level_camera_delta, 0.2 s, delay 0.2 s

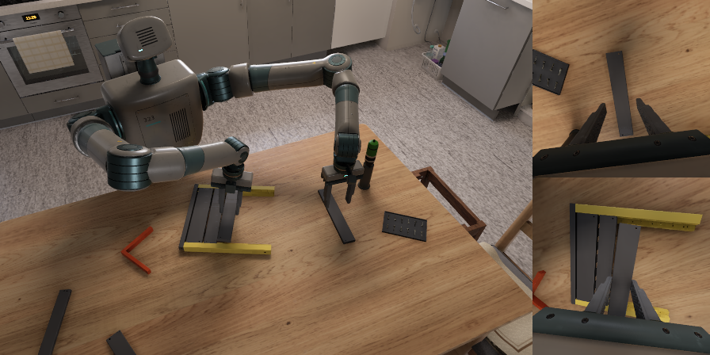R -145 1032 874, -14 99 -5, 99 13 -8, 43. L 231 1038 910, 0 100 1, -97 0 -25, 70. Base. Camera 1114, -1 71 71, 100 2 0

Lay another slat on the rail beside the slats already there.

R495531518500499501490 L500500499 B500500500
